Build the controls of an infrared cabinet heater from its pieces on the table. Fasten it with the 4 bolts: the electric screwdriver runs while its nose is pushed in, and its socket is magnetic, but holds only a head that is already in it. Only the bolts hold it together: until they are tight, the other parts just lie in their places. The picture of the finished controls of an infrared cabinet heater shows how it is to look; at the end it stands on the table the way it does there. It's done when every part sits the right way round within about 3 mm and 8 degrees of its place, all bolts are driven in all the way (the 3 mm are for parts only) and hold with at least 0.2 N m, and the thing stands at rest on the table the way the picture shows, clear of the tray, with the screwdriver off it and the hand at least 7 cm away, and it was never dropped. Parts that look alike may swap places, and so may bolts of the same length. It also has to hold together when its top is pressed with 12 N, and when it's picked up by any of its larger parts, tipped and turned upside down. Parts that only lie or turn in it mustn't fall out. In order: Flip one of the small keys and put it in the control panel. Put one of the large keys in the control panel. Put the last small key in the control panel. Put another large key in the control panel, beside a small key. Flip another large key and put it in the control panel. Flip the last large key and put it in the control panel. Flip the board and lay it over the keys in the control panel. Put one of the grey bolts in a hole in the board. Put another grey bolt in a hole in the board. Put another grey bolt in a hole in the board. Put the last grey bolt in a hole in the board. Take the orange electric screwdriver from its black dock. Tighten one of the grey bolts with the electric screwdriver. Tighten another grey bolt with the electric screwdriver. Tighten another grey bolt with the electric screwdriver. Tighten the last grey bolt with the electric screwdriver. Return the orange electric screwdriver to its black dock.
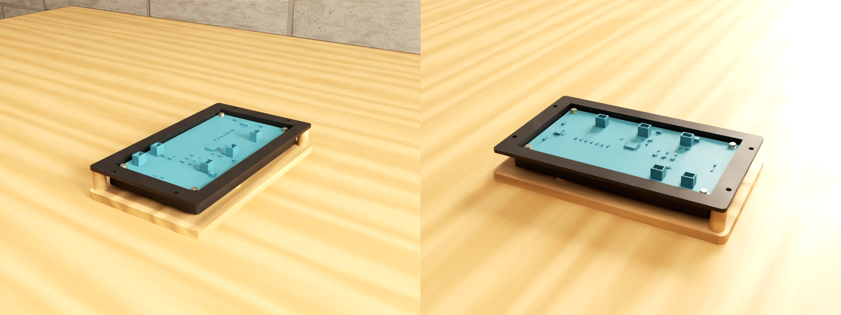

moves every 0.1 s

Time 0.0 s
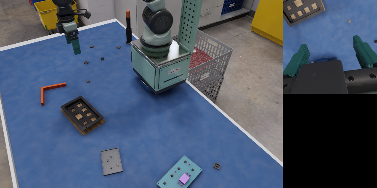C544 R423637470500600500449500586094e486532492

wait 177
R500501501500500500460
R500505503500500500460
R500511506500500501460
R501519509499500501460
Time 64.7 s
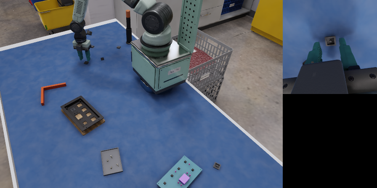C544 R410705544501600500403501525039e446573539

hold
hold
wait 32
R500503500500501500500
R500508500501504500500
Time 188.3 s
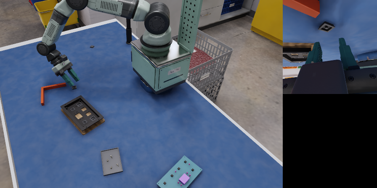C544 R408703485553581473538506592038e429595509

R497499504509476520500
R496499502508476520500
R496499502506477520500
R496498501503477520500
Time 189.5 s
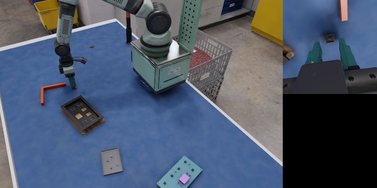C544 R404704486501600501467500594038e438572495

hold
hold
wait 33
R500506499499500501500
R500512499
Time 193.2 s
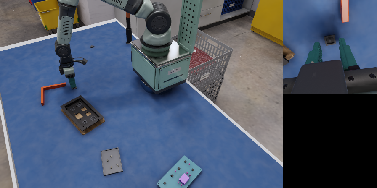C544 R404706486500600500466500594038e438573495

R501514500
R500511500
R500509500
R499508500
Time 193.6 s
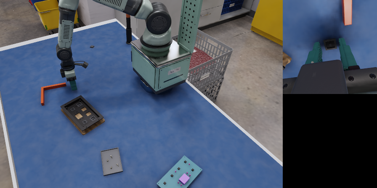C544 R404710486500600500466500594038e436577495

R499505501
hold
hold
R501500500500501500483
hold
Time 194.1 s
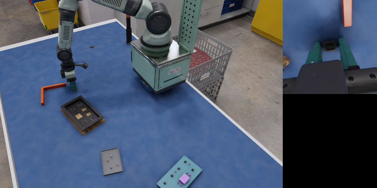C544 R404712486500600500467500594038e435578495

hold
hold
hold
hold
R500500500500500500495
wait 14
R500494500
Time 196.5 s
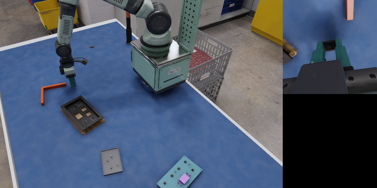C544 R405703483500600500464500593025e439571494

R517481467500491500500
R521486459500488499500
R523490454500487499500
R523495454500487500500
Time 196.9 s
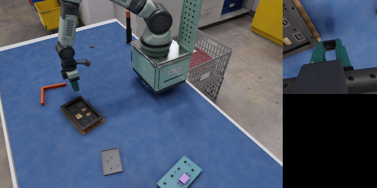C544 R414697466500600500449500586025e444565484

R525498452500487500500
R523501456500488500500
R521505458500489500500
R517509466500492499500
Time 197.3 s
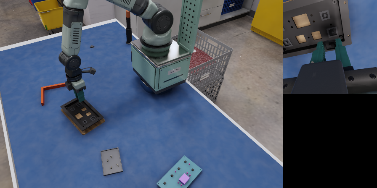C544 R424698448500600500435500576024e450565470

R513511475500494499500
R507512485500496500500
R503512494
R501510499
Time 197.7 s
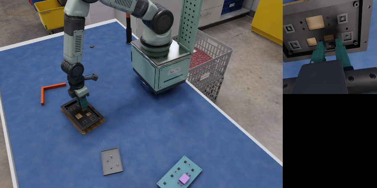C544 R427703442501600501432500573024e450569464

hold
hold
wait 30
R500501499
R501503498
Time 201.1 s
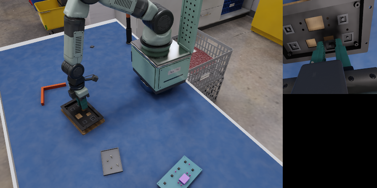C544 R426704442500600500432500573024e450570463

R501504499
R500505500
R499505500499501501500
R499505499
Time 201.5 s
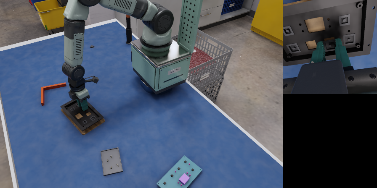C544 R427706442500600500432500573024e449572462

R500505500500500500500
R501504500
R501503500
R500502500
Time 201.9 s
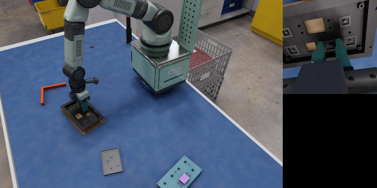C544 R427708442500600500432500573024e448573462

R499502500
hold
R500501500
hold
hold
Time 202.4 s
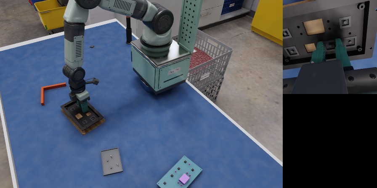C544 R426709442500600500432500573024e448574462

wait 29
R500500500500500500514
R500500500500500500504
hold
hold
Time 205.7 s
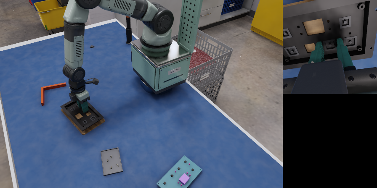C544 R426709442500600500432500573028e448574462

hold
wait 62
R500498499
R500490499
R500483502500501500500
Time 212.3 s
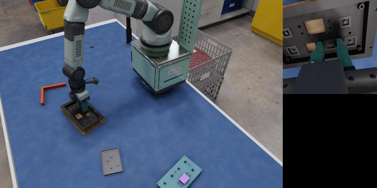C544 R426708442500600500432500573028e449572462

R498481511500503500500
R496482522499505501500
R493485534499507501500
R491487543499510501500
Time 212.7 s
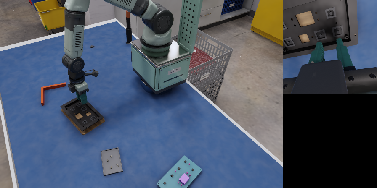C544 R425700450499600499437500578028e450565469

R490488550500511501500
R492489552500511501500
R492491554499512501500
R492493554499512501507
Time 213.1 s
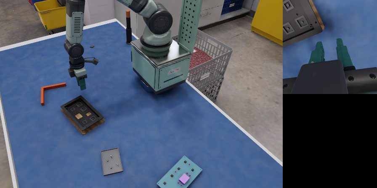C544 R421695471497600498451500587028e448560485

R491495552500511501500
R490495552500511502500
R491497554500511502500
R493499554500511501500
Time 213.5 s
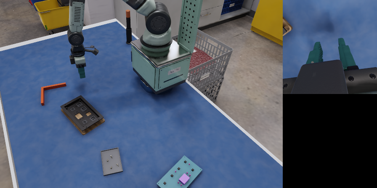C544 R417693493495600498466500594035e448558501

R493500555500511501500
R494501553500511501500
R495501555500511502500
R496501553500510502500
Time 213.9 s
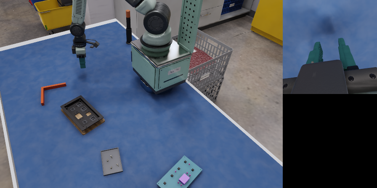C544 R414693516493600499481500598035e449559517

R498500555500510501500
R498500553500510501500
R498502554500510502500
R498504554500510502500
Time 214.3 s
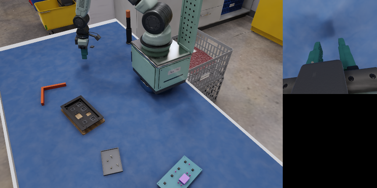C544 R413693536491600500494500600035e452561533

R500505552500509501500
R502505553500509501500e512512535
R504508553500509501500
R505509555501508501500
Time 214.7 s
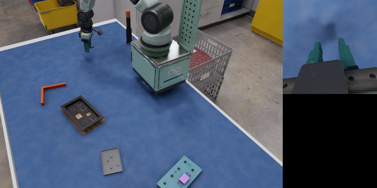C544 R414696561489599501509500600035e457566548

R505510553501508501500
R505509553500508501500
R505507548500507501500
R505507543501506501500
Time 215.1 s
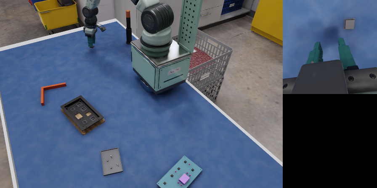C544 R415699580488599502519501598035e462573561

R503508532501504501500
R502509523500503501500
R501511512
R500511504
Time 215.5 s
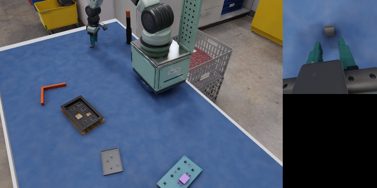C544 R417704593487599503524501597035e464579566

R500507500
hold
hold
hold
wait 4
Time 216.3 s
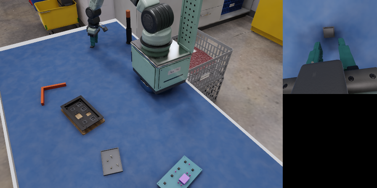C544 R417705593487599503524500597035e463580567

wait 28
R499503500501503500500
R499509500501507500500
R499512499500508500500
R500511500500506500500
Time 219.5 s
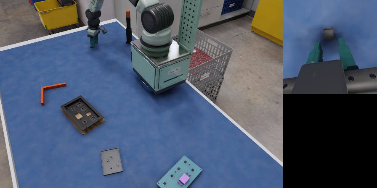C544 R416708593487599504531500595035e461582566

R499509500500503500500
R499509500
R500506500500501501500
hold
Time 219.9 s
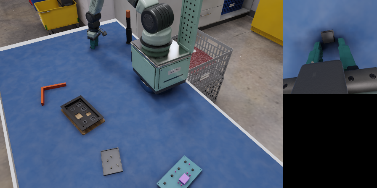C544 R416712593487599505534500594035e460585566

R500500500
R500500500500500500482
hold
hold
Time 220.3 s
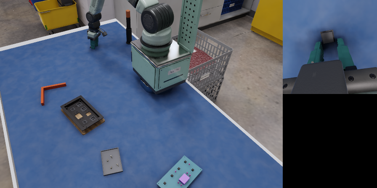C544 R416712593487599505535500594024e460585566

hold
R500500500
hold
R500500500500500500495
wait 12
R500496499500500499500
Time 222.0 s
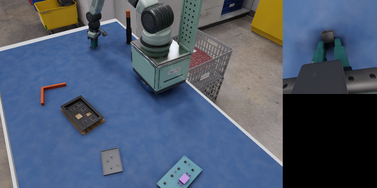C544 R416712593487599505535500594021e460585566

R500489497500501498500
R500484489498503495500
R501485478494506490500
R501486466491509484500e484496481
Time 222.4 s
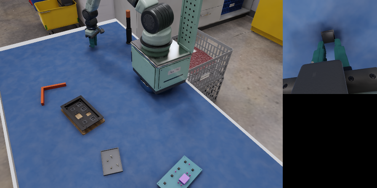C544 R416706588494600502539501592021e458580561

R502486458489511479500
R502486451487512476500
R502487445484513475500
R502489442482514476500
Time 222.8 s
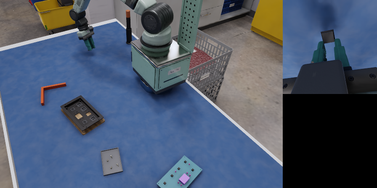C544 R417700565529593479557501582021e449583553

R502491439481514478500
R500494438480514478500
R499496438480514479500
R498498437479514479500
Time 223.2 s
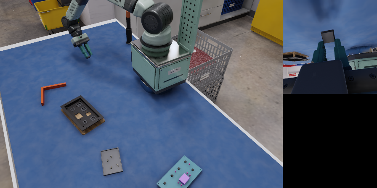C544 R418697540547572449572502569021e442594550

R497500439478514481500
R496504441478514482500
R496507446479513485500
R496508453481511488500
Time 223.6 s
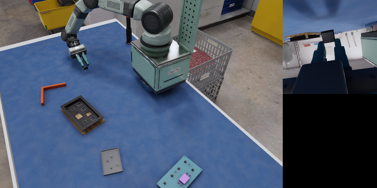C544 R416699516549540423584501554021e439611549

R496507461484510490500
R496507471488508493500
R498508482492505495500
R499508490496503497500
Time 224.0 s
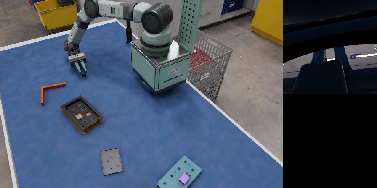C544 R415702506545523414589499546021e438623548

R500509495
R500507499
R500504500
R500501500500500501517
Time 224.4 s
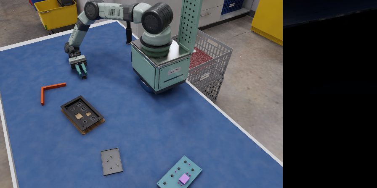C544 R415704505544522413589499545021e438627548

hold
hold
hold
hold
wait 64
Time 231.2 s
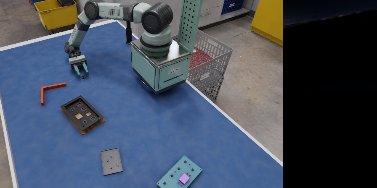C544 R415704505544522413589500545038e438626548

R500495500501500500500
R500491500503500501500
R500493500509500504500e500471503
R500499500515500507500
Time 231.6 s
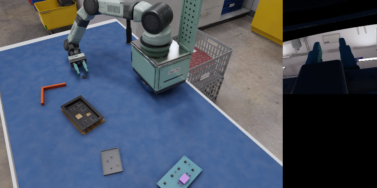C544 R415702505543531415589499545038e438620549

R499501501521500511500
R499502502524499512500
R498502503527499513500
R498502503527500513500
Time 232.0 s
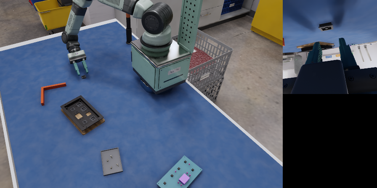C544 R415703505535565433589500546038e438599544

R498500503528500514500
R499500504528500514500
R498499504529499514500
R497499505528499514500
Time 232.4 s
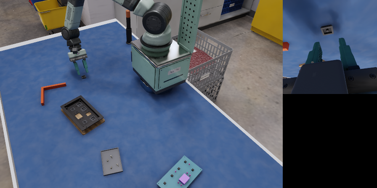C544 R414703507519592465589499546038e439578529

R497498504526500513500
R498498505524500512500
R498499504520500510500
R498501502514500507500
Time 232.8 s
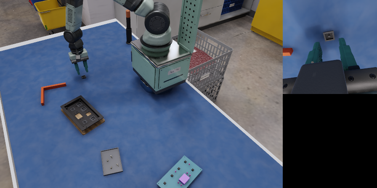C544 R413702509503600495589500546038e441568508

R498506501508500504500
R499510501
R500508500
R500503500
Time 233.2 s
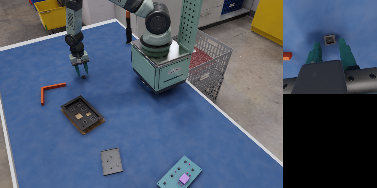C544 R413705509501600500589500546038e439570503

hold
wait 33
R500504500
R500510501501500501500
R501512501
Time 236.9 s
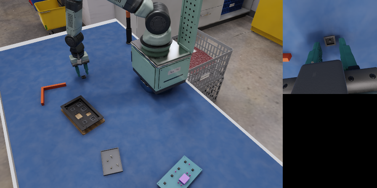C544 R413707509500600500589500546038e438571503

R501511500
R500509500
R500508500
R500505500
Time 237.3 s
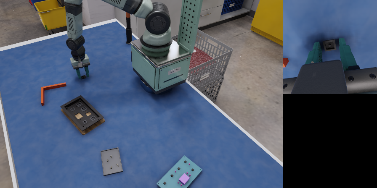C544 R413711509500600500589500546038e437574503

hold
hold
R500500500500500500483
hold
hold
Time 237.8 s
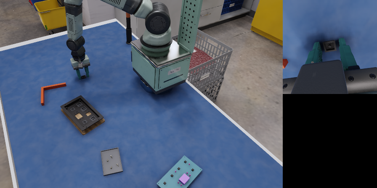C544 R413712509500600500589500546036e436575504

hold
hold
hold
R500500500500500500495
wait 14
R500493499
R500486497500499500500
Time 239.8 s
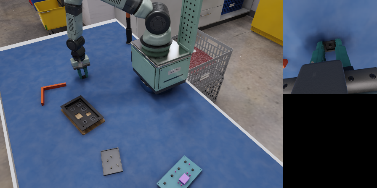C544 R413712509500600500589500546025e437574503

R503482490500492500500
R506484481500485499500
R508485471500478500500
R510485464500472500500
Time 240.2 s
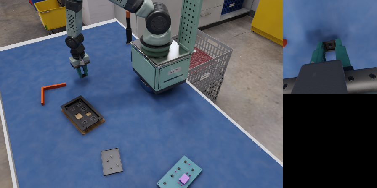C544 R415704502500600500579500562024e441568498

R511485459500469500500
R511486457500468499500
R512489457500468499500
R512491455500467500500
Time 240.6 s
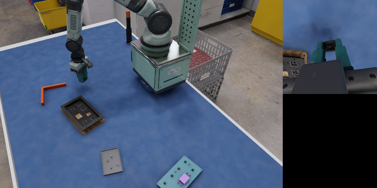C544 R420698484500600500543500590024e446562487

R513494455500468500500
R512495454500469500500
R512496452500468499500
R512498451500467499500
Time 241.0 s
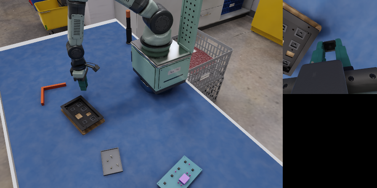C544 R425696465500600500498500600024e451560476

R512501450500467500500
R512504452499469500500
R512507454499470500500
R511508459500473500500
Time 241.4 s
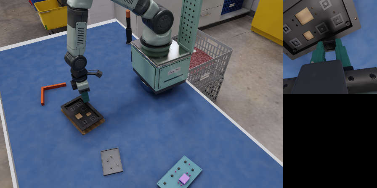C544 R430697445500600500453500588024e454563465

R510510467500478500500
R507511475500483500500
R504512485500490500500
R501512493
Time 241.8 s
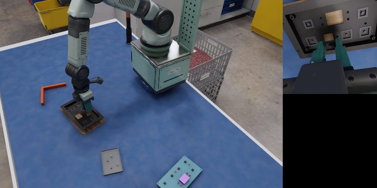C544 R434702434501600501432500574024e455568458

R500508499
hold
R500500501
hold
hold
